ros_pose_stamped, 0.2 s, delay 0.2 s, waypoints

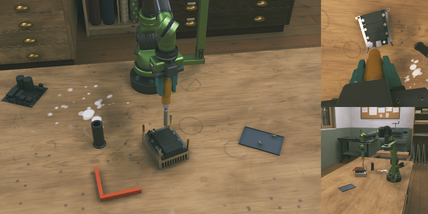R 374 13 260, 0 0 -100, 27 -96 0, 34. Camera 1372 -139 1070, -74 10 -66, 13 99 0
pose: {position: {x: 0.3744, y: 0.0129, z: 0.2595}, orientation: {x: -0.991, y: -0.135, z: 0.000, w: 0.001}}
gripper: {position: 0.0342}

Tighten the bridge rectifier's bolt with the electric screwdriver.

pose: {position: {x: 0.3731, y: -0.0321, z: 0.2603}, orientation: {x: -0.991, y: -0.131, z: 0.001, w: 0.001}}
gripper: {position: 0.0000}
